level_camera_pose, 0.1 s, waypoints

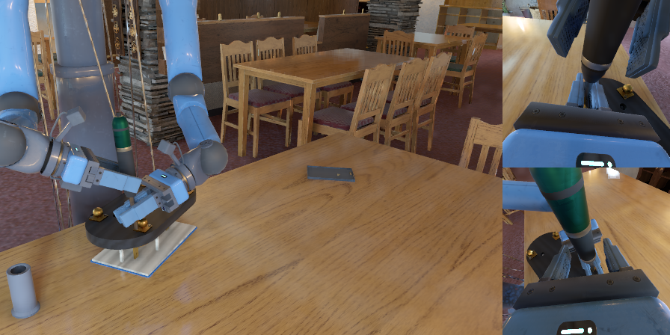R -224 360 800, 81 43 40, 46 -6 -89, 62. L -233 435 783, -70 33 -63, -65 8 76, 14. Base. Camera 573, 1 38 92, 100 -3 0
R444590450581543540546494411062 L442609446430533437435508576014 B500500500

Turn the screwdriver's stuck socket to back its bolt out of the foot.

R444590450581543539546494411062 L442609445438533429426508567000
